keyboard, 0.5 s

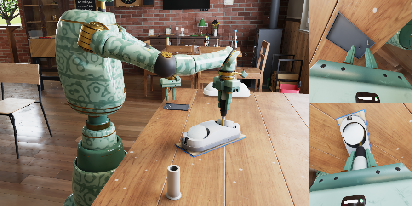R 293 384 1072, -2 100 -4, 52 -2 -86, 30. L 86 482 1504, 0 100 -4, -98 0 -21, 30. Base. Camera 542, -1 32 95, 100 2 0

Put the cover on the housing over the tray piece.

R> r11 x30 L> d9 r4 w10 q5
